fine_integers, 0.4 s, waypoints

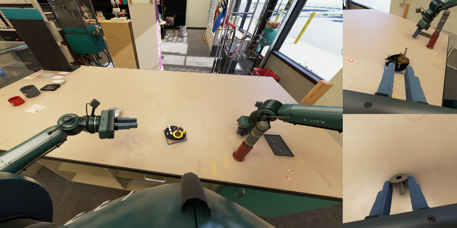R 535 -292 21, 29 -1 -96, -3 -100 0, 28. L 423 209 135, 40 -88 -26, -91 -42 0, 19. Base. Camera 111 11 507, 72 10 -69, 14 -99 0
53515,-29220,2081,31051,-463,4605,2807,42319,20907,13547,17516,-11234,13362,1867,0,0,0

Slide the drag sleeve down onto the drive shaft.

53552,-29220,1921,31049,-464,4620,7,42315,20902,13562,17518,-11235,13363,1867,-6,-12,-1
